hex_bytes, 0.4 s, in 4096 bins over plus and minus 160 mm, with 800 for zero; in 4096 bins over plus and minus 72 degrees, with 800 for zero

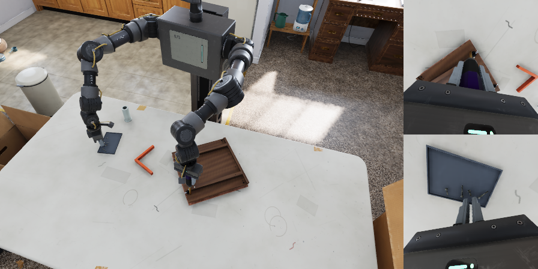R -538 1132 895, 0 100 0, 40 0 -92, 8. L -45 995 586, 1 100 0, -89 1 45, 33. Base. Camera 1166, 1 76 65, 100 -1 0

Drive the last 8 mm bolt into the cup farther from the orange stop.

800800800800800800EB37F67FA816800800800FF5800800800
